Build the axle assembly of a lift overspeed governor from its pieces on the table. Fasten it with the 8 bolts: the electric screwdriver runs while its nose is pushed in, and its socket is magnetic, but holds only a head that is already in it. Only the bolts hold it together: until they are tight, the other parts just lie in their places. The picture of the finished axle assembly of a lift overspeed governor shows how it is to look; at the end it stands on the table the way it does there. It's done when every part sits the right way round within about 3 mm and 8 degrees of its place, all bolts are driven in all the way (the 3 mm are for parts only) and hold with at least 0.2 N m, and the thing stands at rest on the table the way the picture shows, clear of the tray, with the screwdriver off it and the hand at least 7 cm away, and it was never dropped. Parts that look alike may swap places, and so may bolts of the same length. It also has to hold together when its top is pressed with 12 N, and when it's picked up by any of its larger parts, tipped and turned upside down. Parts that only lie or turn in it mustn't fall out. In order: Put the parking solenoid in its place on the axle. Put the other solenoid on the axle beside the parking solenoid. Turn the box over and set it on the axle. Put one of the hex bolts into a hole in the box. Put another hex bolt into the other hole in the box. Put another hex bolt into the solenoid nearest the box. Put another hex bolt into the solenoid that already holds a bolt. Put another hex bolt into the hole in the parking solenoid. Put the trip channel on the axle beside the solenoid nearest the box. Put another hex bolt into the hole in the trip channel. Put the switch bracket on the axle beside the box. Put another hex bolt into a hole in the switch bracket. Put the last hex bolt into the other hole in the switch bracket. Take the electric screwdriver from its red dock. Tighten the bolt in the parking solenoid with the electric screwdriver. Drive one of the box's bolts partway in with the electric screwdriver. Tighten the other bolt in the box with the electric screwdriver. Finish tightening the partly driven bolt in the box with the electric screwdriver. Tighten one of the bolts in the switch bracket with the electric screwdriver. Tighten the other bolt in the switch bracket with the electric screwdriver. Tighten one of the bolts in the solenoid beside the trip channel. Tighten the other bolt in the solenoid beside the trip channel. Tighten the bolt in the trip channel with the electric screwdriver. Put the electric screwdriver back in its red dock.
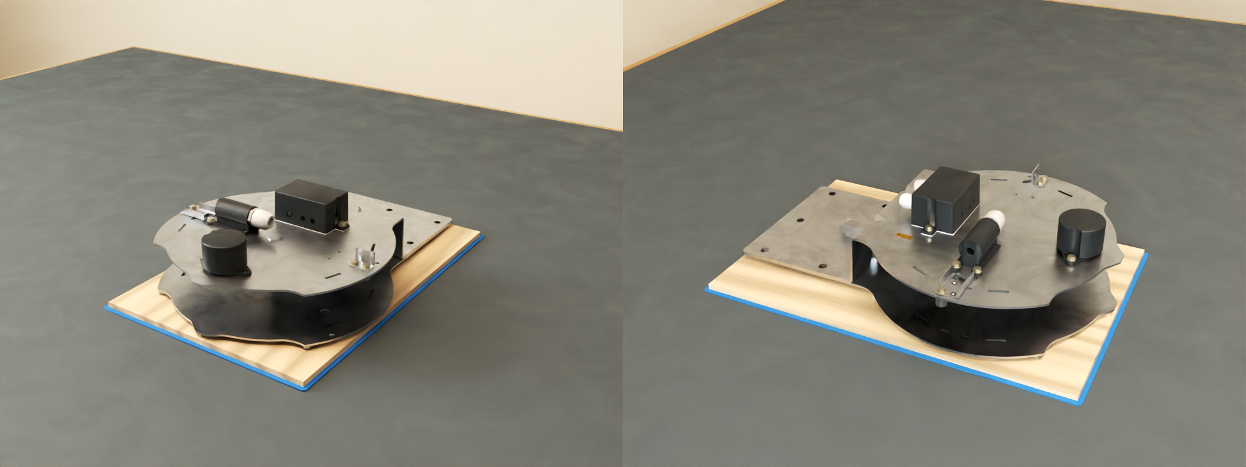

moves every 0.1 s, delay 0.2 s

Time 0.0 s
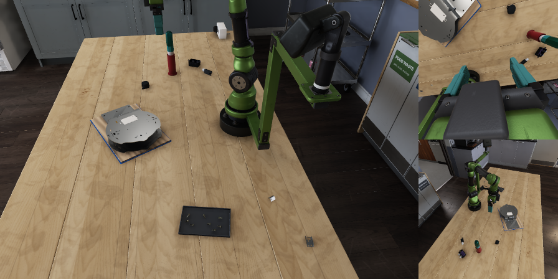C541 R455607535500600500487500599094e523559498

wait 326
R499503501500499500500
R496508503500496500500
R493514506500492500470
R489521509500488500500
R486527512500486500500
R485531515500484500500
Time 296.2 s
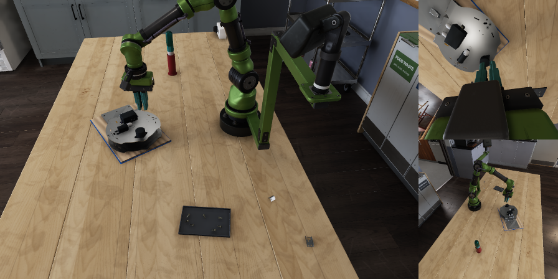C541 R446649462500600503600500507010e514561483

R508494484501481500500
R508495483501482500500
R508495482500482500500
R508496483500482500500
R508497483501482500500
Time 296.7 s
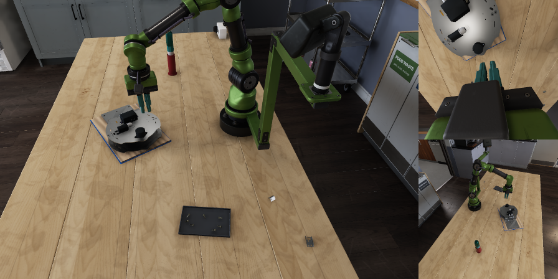C541 R450646453499600504591500542010e517561483

R508498483501482500500
R508498483501482500500
R508498483500482501500
R508498483500482501500
R508498483501482500500
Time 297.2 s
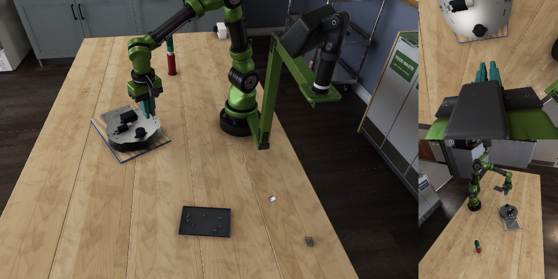C541 R455644444496600504571500571010e518561482

R508498484501482500500
R508500485500482501500
R509501484500481501500
R509501483500481501500
R508501483500482501500
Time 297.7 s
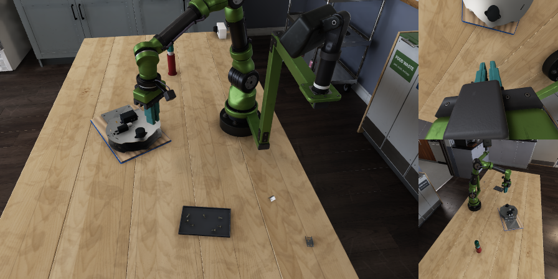C541 R460644435494600504541499591010e519561481

R509501484500482500500
R510500484500482500500
R510499485500482501500
R511499485500482501500
R510500484500482501500
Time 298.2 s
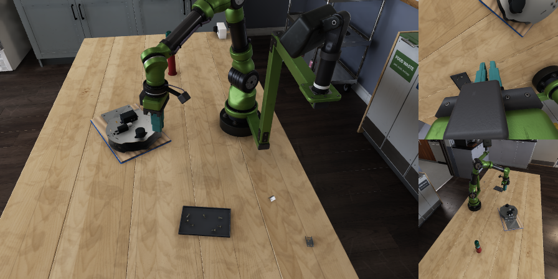C541 R464644427492600501511500599010e519561479

R509501484500482501500
R508501484500482501500
R509501483500481500500
R509502483499482500500
R510503483499482501500
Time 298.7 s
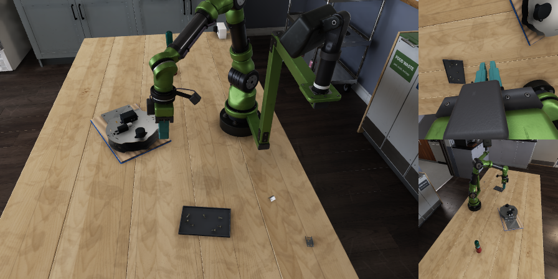C541 R470645418490600498476499597010e519561477

R511504483500482501500
R510504483500482501500
R510504484499482501500
R510505484499481500500
R511507484499481500500
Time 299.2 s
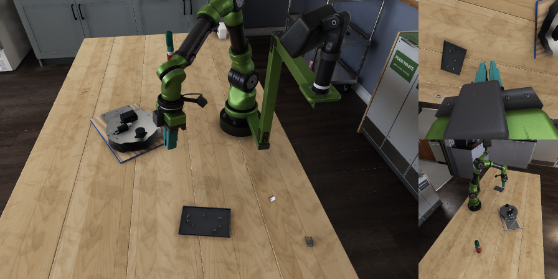C541 R475646408490599494444499583010e518562475

R511509484499482501500
R511509484499482501500
R510509485500482500500
R511509484499482500500
R511511484499482500500
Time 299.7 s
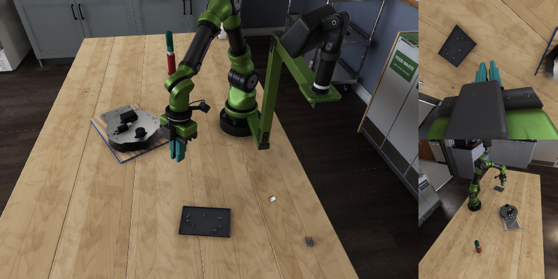C541 R482652399493599490416500555010e515564471

R511512485499482501500
R511513486499482501500
R512514485499482500500
R511515484499482500500
R512517484499481500500
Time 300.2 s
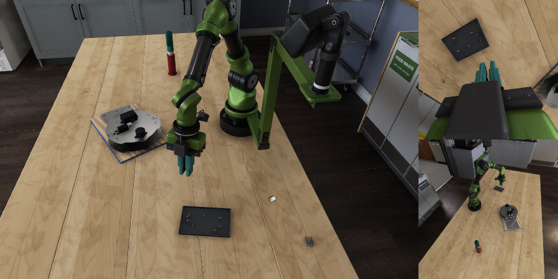C541 R488658391496599486403500526010e511567466

R511520485499481500500
R511522485499482500500
R512524486499482500500
R513525486499482500500
R512525486499483500500
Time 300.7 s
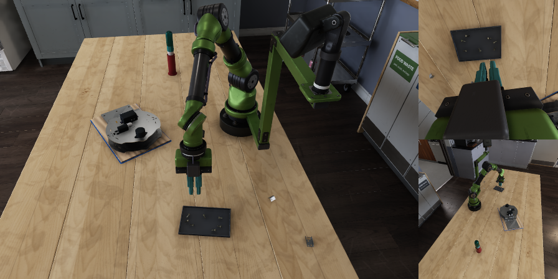C541 R494670383501599484400500491010e505573458

R510523488499486500500
R508519490499488500500
R507514493499491499500
R504509495499494499500
R501504498500497500500
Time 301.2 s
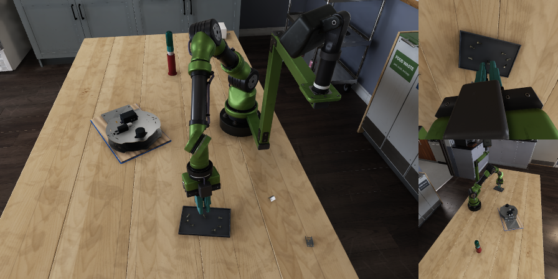C541 R500681377507598484407500464010e500580450

hold
R500500500
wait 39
R500502500
R500504500
R500505500500500500503
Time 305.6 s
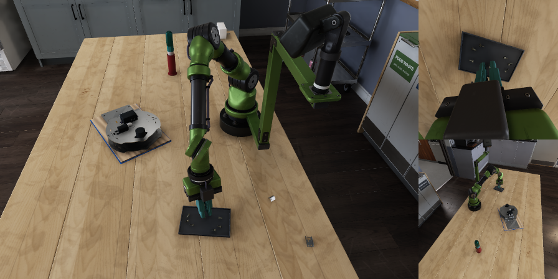C541 R500682376507598484407500463010e500581449

R500505500
R500506500
R500506500
R500505500
R500505500
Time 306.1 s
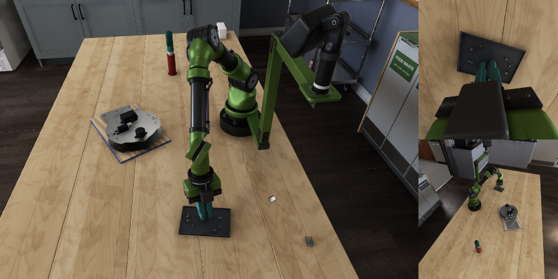C541 R500685376507598484407500463013e499583448

R500505500
R500505500
R500504500
R500503500
R500503500
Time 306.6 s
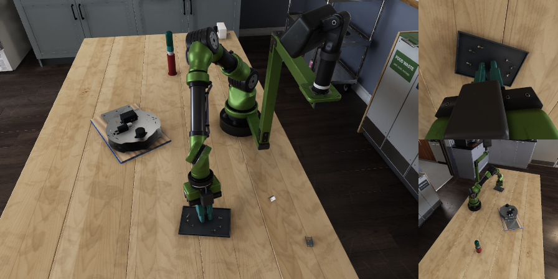C541 R500688376507598484407500463013e499584447

hold
R500500500
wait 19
R500500500500500500487
hold
hold
hold
hold
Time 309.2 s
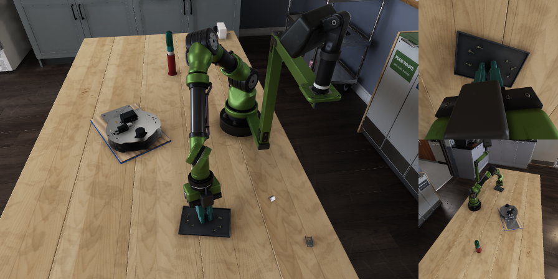C541 R500688376507598484407500463013e499584447

hold
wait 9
R500496500
R499489501
R498481503500502500500
R496476507500506500500
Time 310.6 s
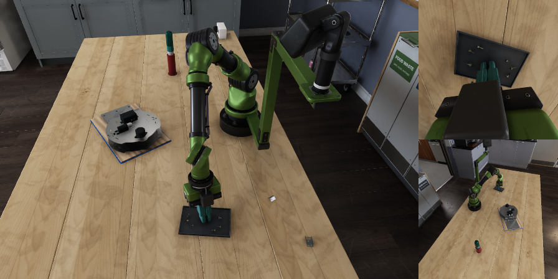C541 R500687376507598484407500463006e499583448

R493474512500510500500
R489473517500513500500
R487473520500516500500
R487475520501518500500
R487478520501518500500
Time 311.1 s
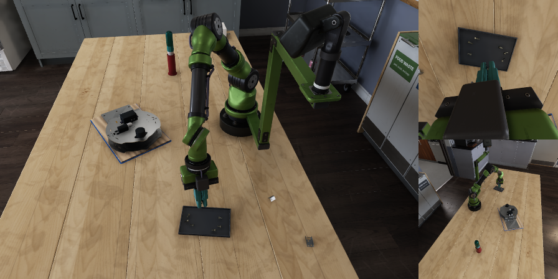C541 R496673383504598483402500480006e504573458

R486481521500518500500
R485484522500519500500
R485487523500518500500
R485490524500518500500
R484492523501519500500
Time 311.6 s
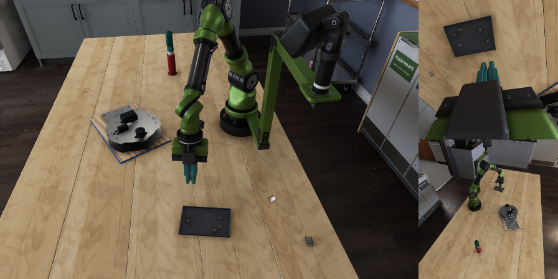C541 R488662394497598482401500515006e511566469

R484493522501518500500
R485494523500518500500
R486495523500518500500
R486496522500518500500
R486497522500519500500
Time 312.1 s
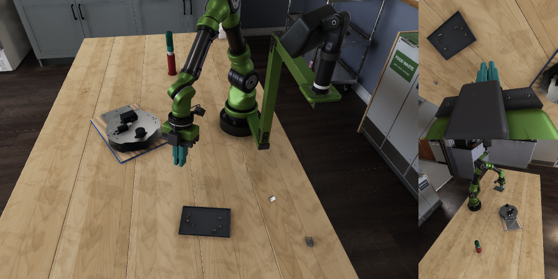C541 R479658408491598485414500551006e516562476

R486498522500519500500
R486497523501518500500
R487497525501518500500
R486498525500518500500
R486499524500518500500
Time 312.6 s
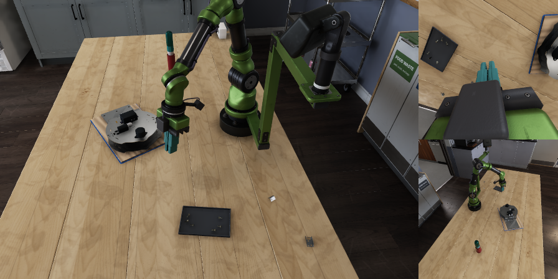C541 R471656421486598489438500578006e520560480

R487500523500518500500
R487501524500519500500
R487501524501518500500
R487501524501518500500
R488502524500518500500
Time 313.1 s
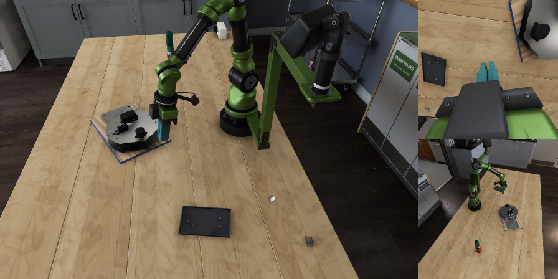C541 R464656433484598494466500594006e522560483

R487504523500518500500
R487504523500519500500
R487504524500519501500
R487505524500518501500
R488507524500518500500
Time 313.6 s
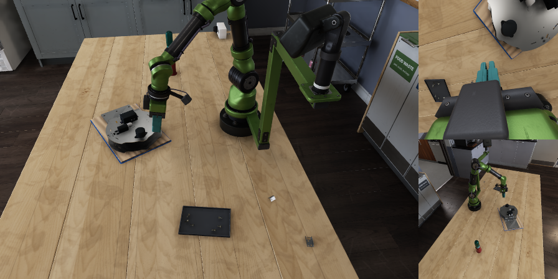C541 R457658446483598500501500600006e521560484

R488508525500518500500
R487508525501518500500
R488509524501518500500
R488509524500519500500
R489509523500518500500
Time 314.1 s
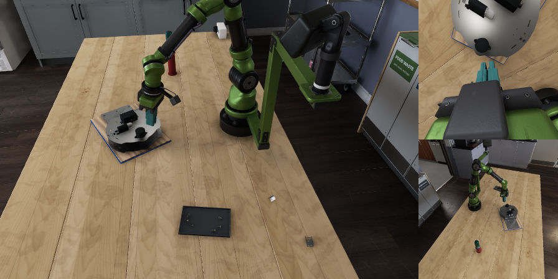C541 R449662461484598507538500592006e516561484

R489508521500517500500
R490508520500516500500
R492508517500513500500
R493508513500509501500
R495509509500506501500
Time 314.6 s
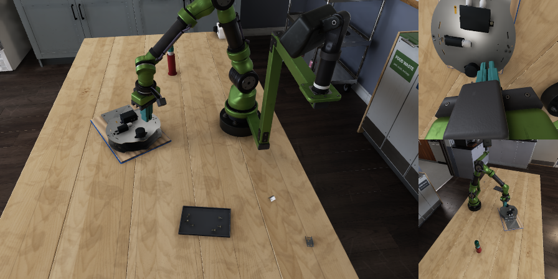C541 R444667472487598511563500577006e510563483

R498507506500504500500
R499503502
hold
hold
hold
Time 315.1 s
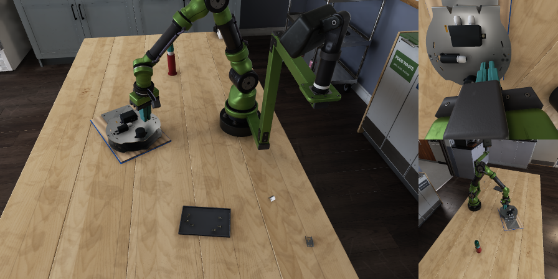C541 R442670475487598512570500572006e507564483

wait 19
R500504500
R501509499
R501511499
R500509499
R500506500
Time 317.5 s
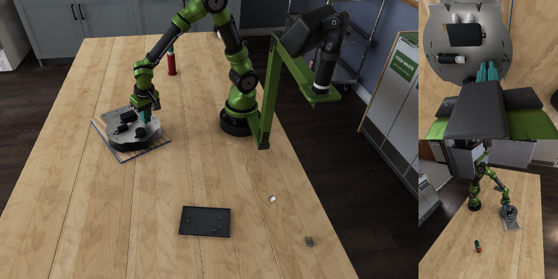C541 R442673475487598512569500572006e506564482

R500504500500500500514
R500503500500500500505
hold
hold
hold
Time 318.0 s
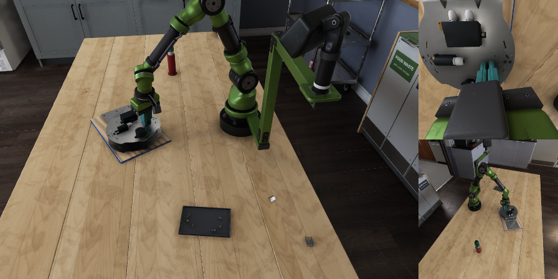C541 R442675475487598512570500572006e504565482

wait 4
R500500500502500501500
R500499501503500503500
R500499501505499505500
R500498500507499507500
R500498499509500509500
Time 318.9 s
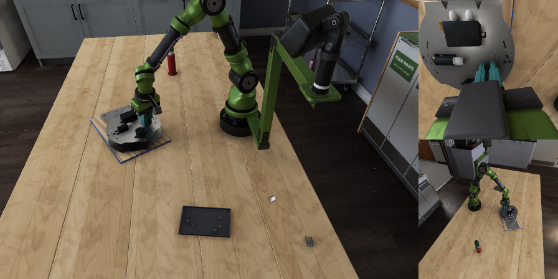C541 R442675475484598515569500572011e506565480

R499498500510500511500
R500498500511500511500
R500498499512500512500
R500499499512500512500
R501499500511500512500
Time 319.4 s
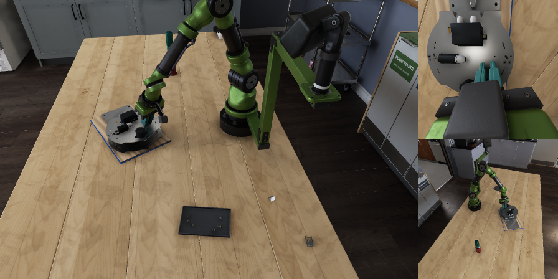C541 R442674475466588533569499573011e510565472

R500498500511501511500
R500498500510501511500
R500499499509500510500
R501499499507500507500
R501499500505500505500
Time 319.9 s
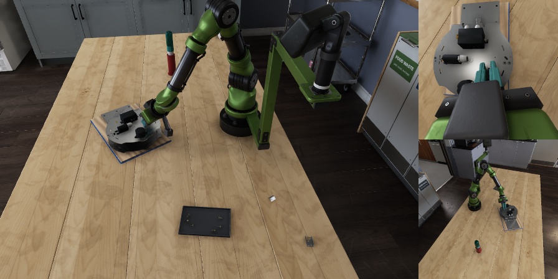C541 R443673474449571549569500572011e513569460

R500500500504500504500
hold
hold
hold
hold
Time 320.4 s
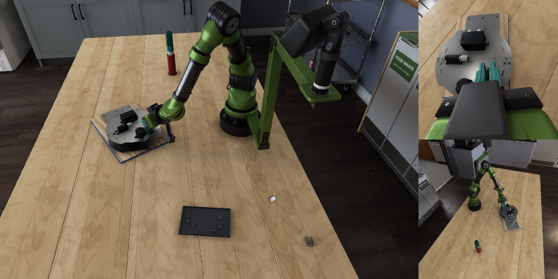C541 R443673474444563554569499572011e514571456

Re508503490
hold
hold
hold
hold
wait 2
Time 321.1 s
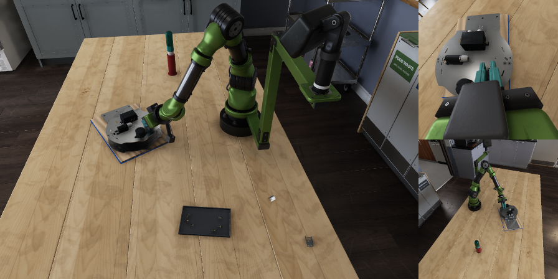C541 R443673474444563554569499572011e516571453

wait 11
R500500500501500501500
R501500501502500502500
R501499501504500504500e498503495
R501499500506500507500e496507491
R501499500509500509500e496512485
R501499500511500511500e495516480
R500499500511500512500e495519478
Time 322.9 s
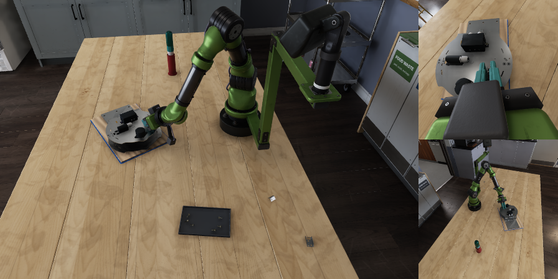C541 R443673474438551560569499572011e515575449

R501499499510500511500e494519481
R501500498509500509500e494516485
R501500499506500506500
R500500500504500504500e496508494
hold
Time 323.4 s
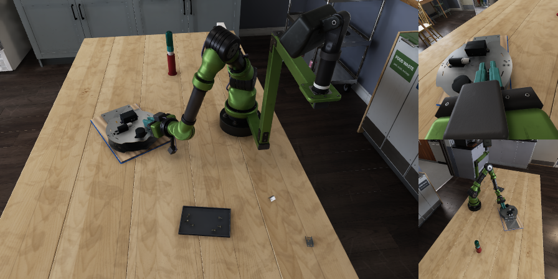C541 R444672474431528566569500572011e512584439

R500500500501500501500
hold
hold
hold
hold
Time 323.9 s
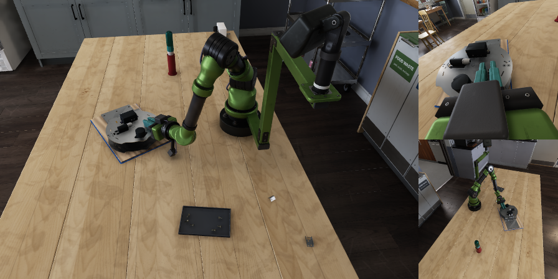C541 R443672474430525567569500572011e511585438

hold
hold
hold
R500500500500500500489
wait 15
R500499500
R500493500e497492510
R500487500499500499500e496484518
R498483500498498498500e498480524
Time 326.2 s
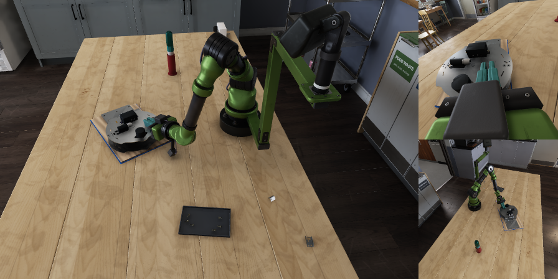C541 R444672474430525567569500572006e511584440

R495482500498496497500e500478528
R493483500496493495500e501476533
R492484499495491494500
R490485498494490492500e509476539
R489486498493489490500
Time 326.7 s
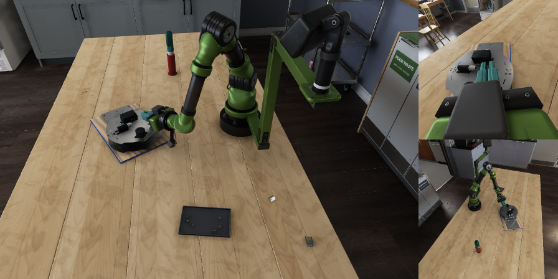C541 R441662473426535558561499579006e511571456

R489488500493488490500
R489491500494488489500
R489494499495488489500
R490496499495488489500
R490498499495487489500
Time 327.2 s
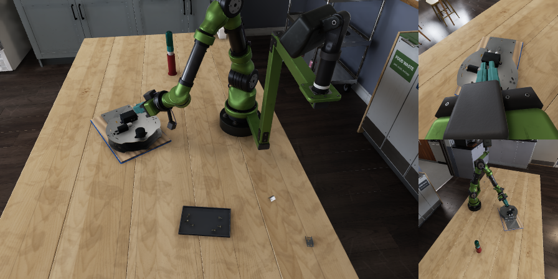C541 R435656473425554538544499590006e518562476

R490499499496487488500
R490500499497488488500
R490501499497488488500
R492501500498489489500
R493501500499490490500
